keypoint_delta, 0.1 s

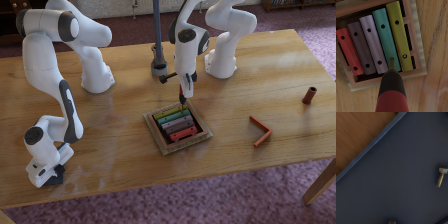R -481 1122 594, 1 100 0, 55 0 83, 2. L 71 915 907, 0 100 0, -16 0 99, 35. Camera 1137, 0 77 64, 100 0 0

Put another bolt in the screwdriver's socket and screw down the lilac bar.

R500500500503500504498500496 L500504501501500490498500509
